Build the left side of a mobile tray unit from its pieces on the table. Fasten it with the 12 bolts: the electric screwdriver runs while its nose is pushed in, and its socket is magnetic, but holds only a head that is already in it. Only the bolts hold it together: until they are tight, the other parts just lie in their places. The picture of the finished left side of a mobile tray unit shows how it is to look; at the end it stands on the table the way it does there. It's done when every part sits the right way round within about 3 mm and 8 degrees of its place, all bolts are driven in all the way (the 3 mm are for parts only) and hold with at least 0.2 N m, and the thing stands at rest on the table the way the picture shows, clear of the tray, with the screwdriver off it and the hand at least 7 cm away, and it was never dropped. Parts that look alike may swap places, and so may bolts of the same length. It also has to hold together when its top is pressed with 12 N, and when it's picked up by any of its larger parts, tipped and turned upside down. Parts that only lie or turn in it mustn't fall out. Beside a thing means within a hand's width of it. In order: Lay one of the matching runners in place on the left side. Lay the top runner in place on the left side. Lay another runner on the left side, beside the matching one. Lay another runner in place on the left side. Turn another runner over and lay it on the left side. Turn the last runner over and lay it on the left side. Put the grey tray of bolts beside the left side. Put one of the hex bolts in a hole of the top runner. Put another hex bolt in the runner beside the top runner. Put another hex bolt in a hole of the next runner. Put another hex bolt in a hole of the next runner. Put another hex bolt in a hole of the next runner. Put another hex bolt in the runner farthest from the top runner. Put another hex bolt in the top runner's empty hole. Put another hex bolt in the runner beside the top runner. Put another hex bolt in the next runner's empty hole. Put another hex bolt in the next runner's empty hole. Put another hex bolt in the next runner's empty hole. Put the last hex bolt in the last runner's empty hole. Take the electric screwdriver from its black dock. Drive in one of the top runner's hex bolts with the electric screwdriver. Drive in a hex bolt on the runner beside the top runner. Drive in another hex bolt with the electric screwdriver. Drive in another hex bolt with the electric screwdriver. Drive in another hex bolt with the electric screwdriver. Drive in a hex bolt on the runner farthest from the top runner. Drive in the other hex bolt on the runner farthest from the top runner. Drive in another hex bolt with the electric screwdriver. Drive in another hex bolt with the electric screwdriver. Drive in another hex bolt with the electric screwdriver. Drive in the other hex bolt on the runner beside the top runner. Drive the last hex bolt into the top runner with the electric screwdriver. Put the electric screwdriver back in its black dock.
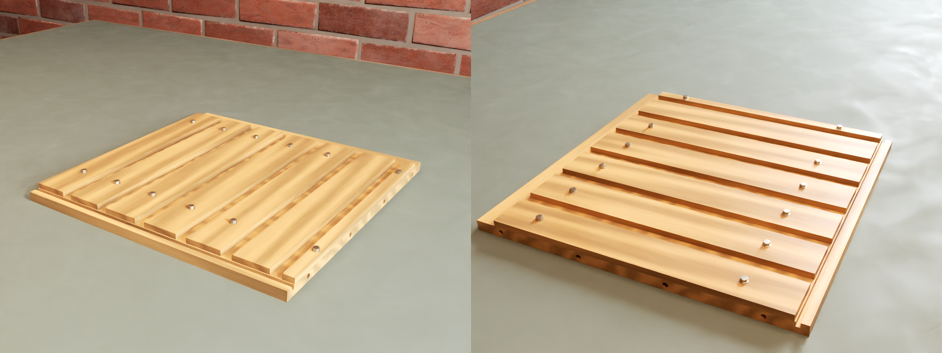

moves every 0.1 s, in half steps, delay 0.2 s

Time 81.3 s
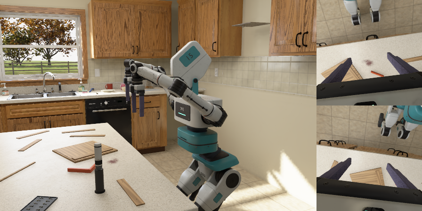C510 R450575741500600500537500407128e501527793 L468580658500600500537500407128e523538612

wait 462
B504500500
B515500500
B528500500
B535500500
B532500500
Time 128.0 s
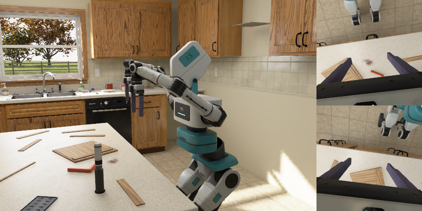C510 R447574739500600500537500407128e495527790 L465580656499600500537500407128e517537610

B518500500
hold
hold
hold
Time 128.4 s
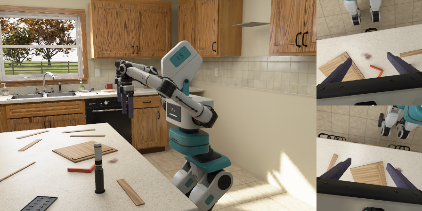C510 R435575735501600500537500407128e487527787 L453581651500600500538500407128e508538607

hold
hold
hold
hold
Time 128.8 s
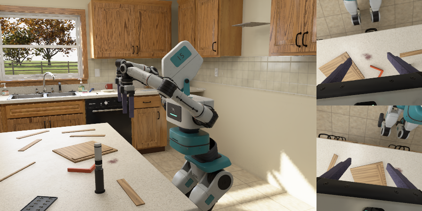C510 R436575735500600500537500407128e487527787 L454580652500600500537500407128e509538607

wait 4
L502502496500498500500
L502510484502492500500e512494484
L504522465506484497500
L509532443508474497500e526508443
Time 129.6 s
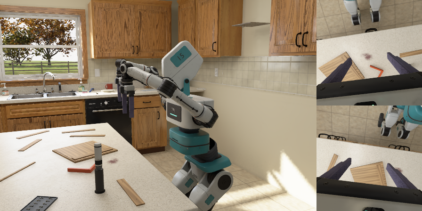C510 R436575735500600500537500407128e487527787 L454581651500600500539500408128e510537605

L511542426510466497497
L511546418512464497500
L510550416511462495468
L510550414509460495500
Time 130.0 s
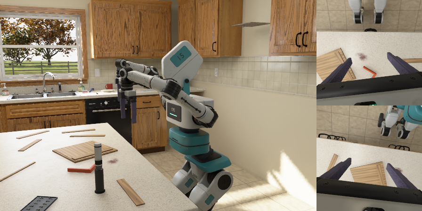C510 R436575735500600500537499407128e487527787 L456589638501600507558505418128e517541590

L510548414509462495460e542530443
L510548414511462495460
L510550414511460495472
L510550416509460495500
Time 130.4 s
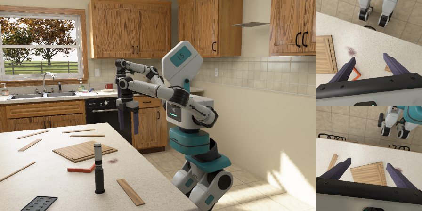C510 R436575735500600500537499407128e487527787 L458600619502599516579508440079e526549576

L511548418510462497500
L510548416510462497500e544530465
L510548414511462495500
L508548414511462495500
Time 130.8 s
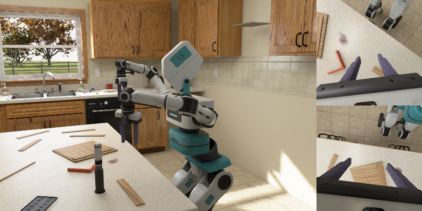C510 R436575735500600500537499407128e487527787 L461611600499597525594509468062e535557567

L506548415510460497500
L506546415510460497500
L506546415509462495500
L506548415509462495500e515522490
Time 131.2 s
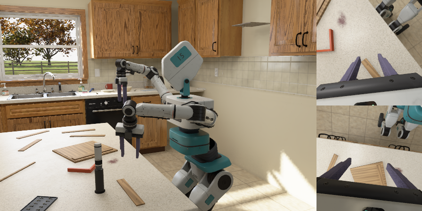C510 R436575735500600500537499407128e487527787 L462622581493594532600508498062e542565562

L506548415510462497500
L507546419510464497500
L506540429508468497500
L502528449504476498500
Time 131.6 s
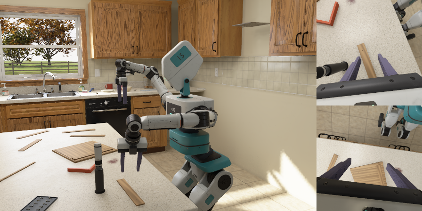C510 R436574735500600500537500407128e487527787 L464632562486592537596503528062e544571560

L500516470502486498500
L501506488
hold
hold
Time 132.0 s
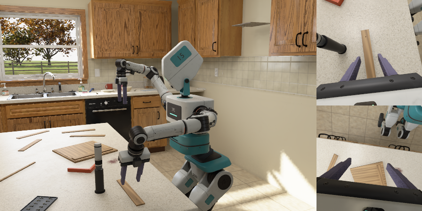C510 R436575735500600500537500407128e487527787 L464638552483591538591499542062e543573560

hold
hold
hold
hold
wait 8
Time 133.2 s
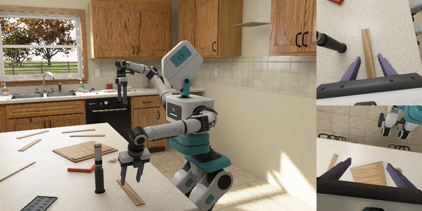C510 R436575735500600500537500407128e487527787 L464638552483591538591500542062e543573560

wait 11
L500502500
L500508498
L500516496
L499528494
L499536492
L499534494
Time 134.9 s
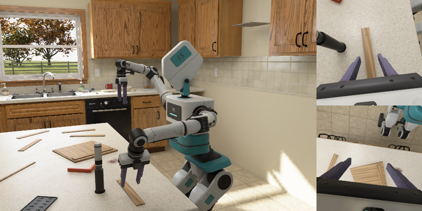C510 R436575735500600500537500407128e487527787 L464641551483591538591500542062e543575560

L502526496
L500518498
L500512498
L500506498
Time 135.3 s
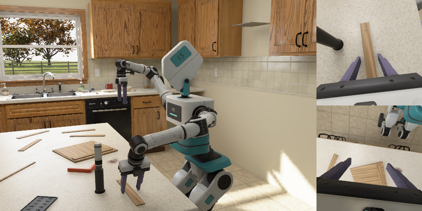C510 R436575735500600500537500407128e487527787 L464647550483591538591500542062e542577560

L500502500
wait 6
L500504500
hold
L500506500
hold
hold
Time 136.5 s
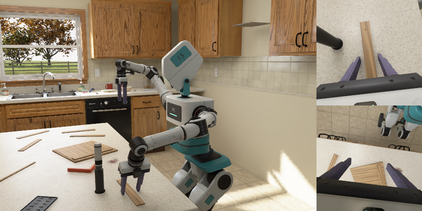C510 R436575735500600500537500407128e487527787 L464648550482591538591500542062e542578560

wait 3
L500506500500500500460
L500506500500500500460
L500506500500500500460
hold
hold
L500506500500500500461
hold
hold
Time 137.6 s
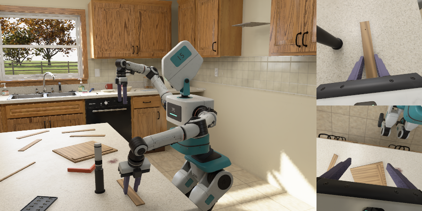C510 R436575735500600500537500407128e487527787 L464648550483591538591500542036e541578560

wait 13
L500500502
L500490502
L500466504500498500500
L498440504500496498500
L502426516499488492500e506458503
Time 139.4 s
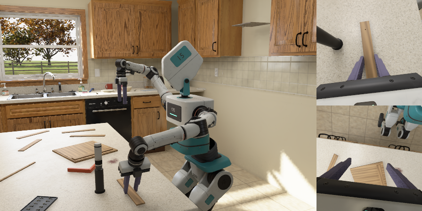C510 R436575735500600500537500407128e487527787 L464645550482591538590500543036e543576560

L506420532498478486500
L510420547498466480500
L512428555497458478500
L515442557494454481500
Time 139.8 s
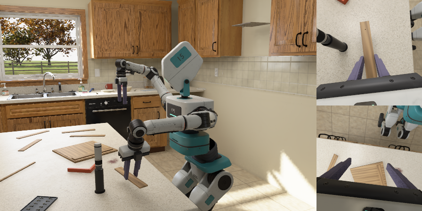C510 R436574735501600500537500407128e487527787 L465628557485593534581492557036e546567560

L517452556492452483500
L518462554490450487500
L520468552489450491500
L522468548489450495500
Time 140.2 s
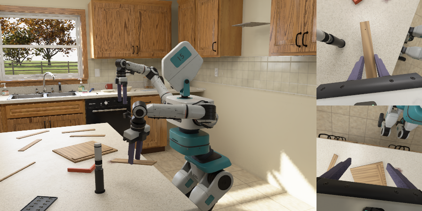C510 R436575735501600500537500407128e487527787 L469617569487597522554488583036e553559560

L521470546490448499500
L523472544491448505500e534478502
L525476541491450509500
L525482541491452513500
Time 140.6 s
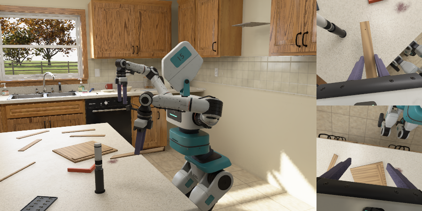C510 R436574735501600500537500407128e487527787 L474610579481598507517497598036e560555561

L525492537494452517500
L524500535496454521500
L524508531499456522500
L517510524500466518500
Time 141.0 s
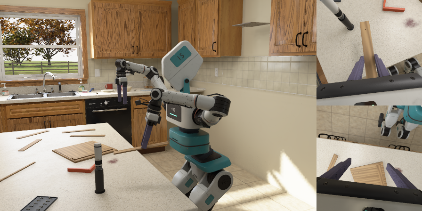C510 R436575735501600500537500407128e487527787 L480608588468594492481502598036e568554561

L510508517499478512500
L505504507501490506500e506496503
hold
L502500500
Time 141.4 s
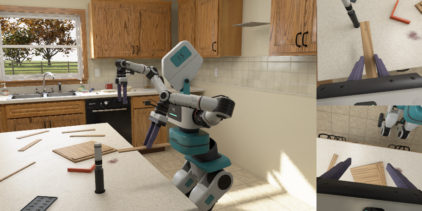C510 R436575735500600500537500407128e487527787 L482609592461591485463500593036e571555561

hold
hold
B500500499
R500500504 L496500502 B500500495
R503500510500502500500 L491500507500502500500 B500500488
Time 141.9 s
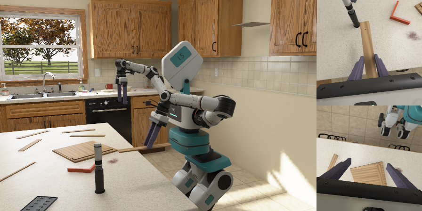C510 R436574735500600500537500407128e487527787 L483609592461591485463499593036e572555561

R506500519500504500500 L483500512500504500500 B500500480
R509500525500506500500 L480498516500506500500 B500500472
R511500527500508500500 L478498519500506500500 B500500465
R513500527500508500500 L478500519500506502500 B500500458
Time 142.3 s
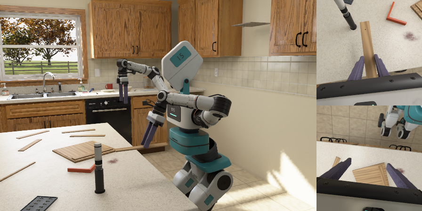C510 R439574744500600500531500405128e495528794 L476609597460591488470499595036e560553561

R513500525500506500500 L480500518500506502500 B500500451
R513500523500506500500 L482498520500506500500 B500500445
R515500522500506500500 L484500520500506500500 B500500440
R514500518 L486500518500506502500 B500500435
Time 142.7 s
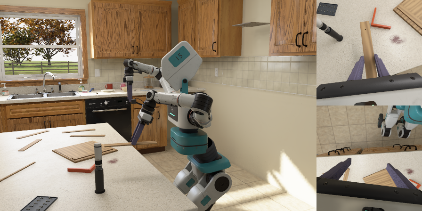C510 R451574764500600500512500401128e514531806 L459609614458591496488499599036e536550564

R514500514500504498500 L490498515500504502500 B500500431
R514500513500504498500 L492498515500504500500 B500500427
R512500513500504500500 L492500515500504500500 B500500424
R511500511 L495500513500504502500 B500500422
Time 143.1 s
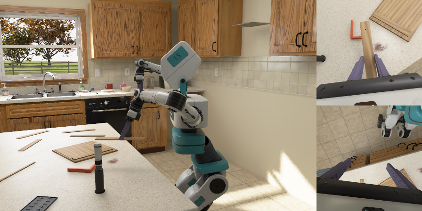C510 R471575788500600499488499401128e541533814 L442609640458591506512499599036e506548574

R509500507502502500500 L497500510 B500500421
R506500503 L499500508500502500500 B500500419
R504500502500502500500 L499500506 B500500419
R504500502 B500500420
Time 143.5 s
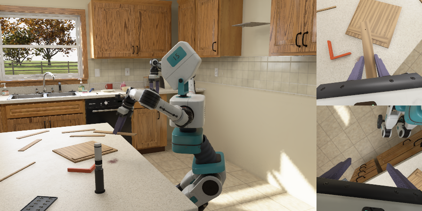C510 R499575807500600500462499407128e573534815 L432609672461591517538499592036e476547592

L500498498 B500500421
R496498498 L500500496 B500500423
R492498499500498498500 L499500494 B500500427
R490500497 L499500490500498500500 B500500430
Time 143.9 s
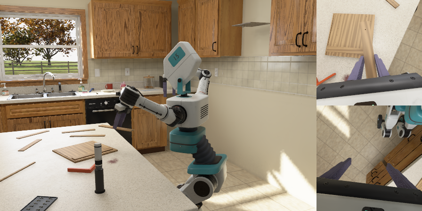C510 R530575818499600499440499420128e603534807 L431609704467591526560499580036e454547614

R488500497502498500500 L498500486500496500500 B500500434
R486500498502496500500 L496500486500496500500 B500500439
R484500498500496500500 L496500484500496500500 B500500444
R480500500500496500500 L494500481500496500500 B500500450
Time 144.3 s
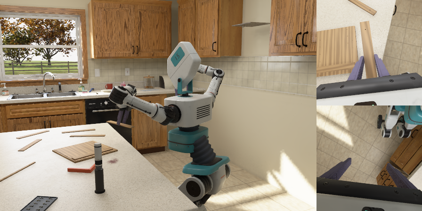C510 R554574821500600500425500434128e623533795 L435609728472591532575500567036e440548635

R478500501500494500500 L493500479500496500500 B500500457
R476500501500494500500 L491500477500494500500e504504479 B500500464
R476500503500494500500 L491500477500494500500 B500500470
R474500503500494500500 L491500477500494500500 B500500477
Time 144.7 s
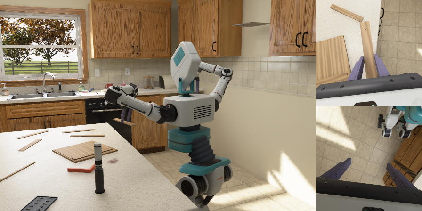C510 R568575820500600500418500442128e632531786 L440609741476591535582500557036e433550647

R472500501500494500500 L489500473500494500500 B500500485
R470500503500494500500 L489500471500492500500
R470498503500494500500 L489500473500492500500
R474500501500494500500 L491500479
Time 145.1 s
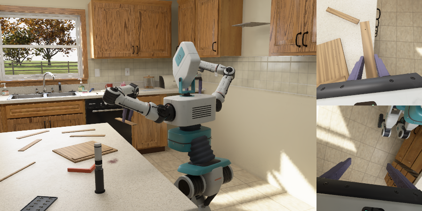C510 R570575820500600499418500443128e632528783 L440609743477591535583499557036e431553648

R486500502 L494500487500498500500
R496500500
hold
R500500500 L500500500
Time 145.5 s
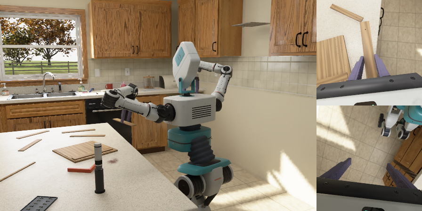C510 R566574820500600499420500441128e629527784 L439609739475591535581499559036e431555645

hold
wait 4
L496498498498502500500
L484496498496510500500
L465494494492520499500
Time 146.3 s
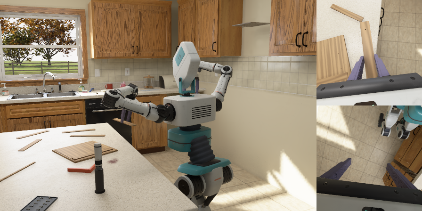C510 R566574820500600499419500441128e629527784 L439609739475591534581500559036e431555645

L444492488486530498500
L429492482481540496500
L422500473481546496500
L419512465485548496500
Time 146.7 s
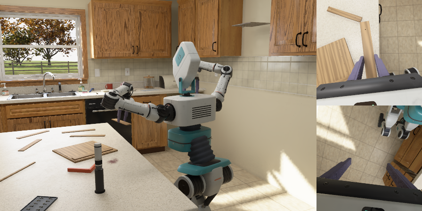C510 R566574820500600499419500441128e629527784 L429608737483594530590503543036e430559643

L420522457489550493500
L425530448491550491500e499520488
L431532442495550493500
L436530439499550492500
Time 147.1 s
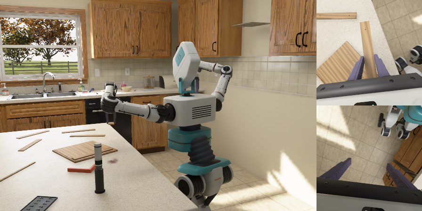C510 R566574820500600499419499441128e629527784 L411611728499597524600499506036e429564641

L442530432503548492500
L447532428507546493500
L453536425509544495500
L457542424511542495500
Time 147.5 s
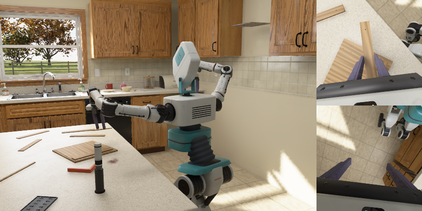C510 R566575820500600499419500441128e629527784 L398618714515596523595492469036e430570637

L463548426512538497500
L469554427514534498500
L474556431514530500500
L479554440512526501500
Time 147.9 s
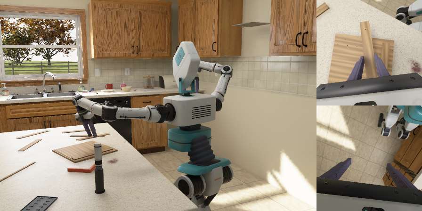C510 R566574820500600499419499441128e629527784 L389628697526593526581493442036e431575634

L487546455510518501500
L493538473506510501500
L497526488
L500514498
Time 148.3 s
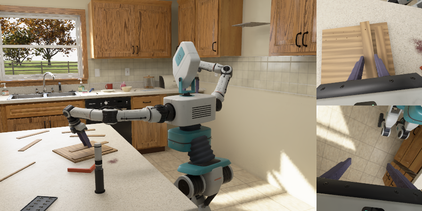C510 R566574820500600499419499441128e629527784 L385639685531590530570499429036e431578632

L500506502
hold
hold
hold
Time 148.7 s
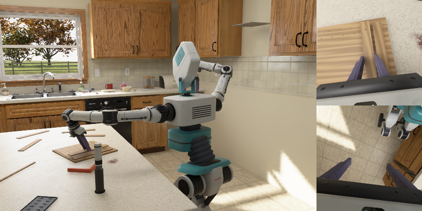C510 R566574820500600499419500441128e629527784 L385642685531590529569500428036e431579632

hold
L500498500500502500500
hold
hold
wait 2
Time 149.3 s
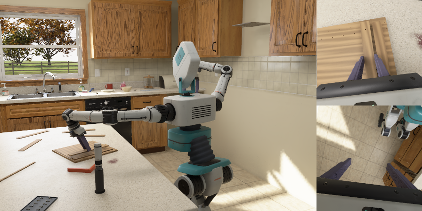C510 R566574820500600499419500441128e629527784 L384642685531590529569500427036e431578632

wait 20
L500504500
L500506500
L500508500
L500510502
L500510502
L500508500
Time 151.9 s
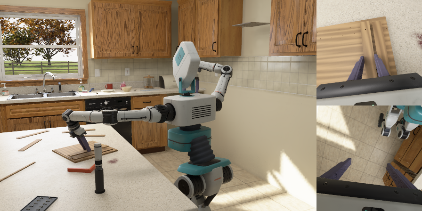C510 R566574820500600499419500441128e629527784 L385644685531590529569500427036e431579632

L500506500
L500506500
L500506500500500500500
hold
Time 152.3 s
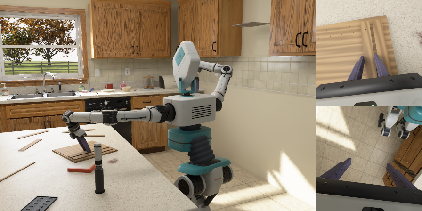C510 R566574820500600499419500441128e629527784 L385645685531591529569500427036e431579632

L500506500
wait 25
L500506500500500500514
L500506500500500500503
hold
hold
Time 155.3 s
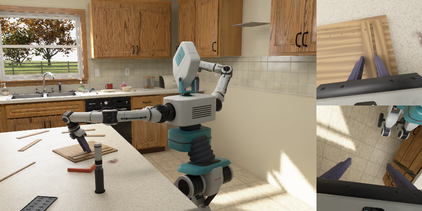C510 R566574820500600499419500441128e629527784 L385645685531591529569500427037e431579633

hold
hold
hold
hold
hold
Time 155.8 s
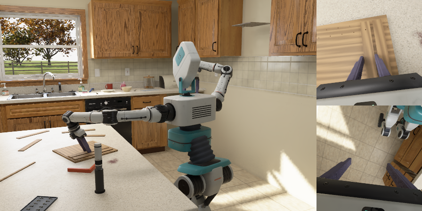C510 R566574820500600499419500441128e629527784 L385645685531590529569500427039e431579633

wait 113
L498504498
L496504496
L491502491
L484500484
L477496478
L475492475
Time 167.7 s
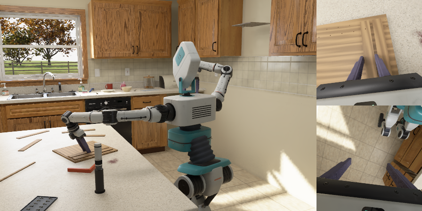C510 R566574820500600499419500441128e629527784 L383645683531590529569500427039e430579634

L473482475
L471466475500498502500
L465456478507494507500
L460450483516488512500
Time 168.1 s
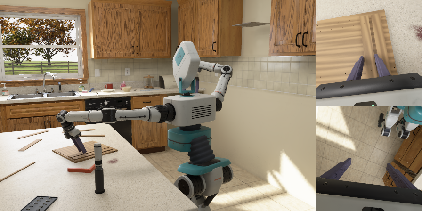C510 R566574820500600499419500441128e629527784 L377641677531591530569500428039e429577638

L456454485524478517500
L452462489531472523500
L449470492535468524500
L449474492535466522491
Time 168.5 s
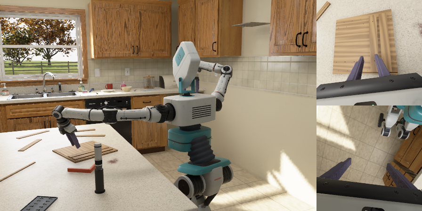C510 R566574820500600499419500441128e629527784 L367631674513586549578521441039e432579630

L448476490535464520500e538546447
L448480490536462516470
L450486490536460514500
L452490487534460512481e542548463
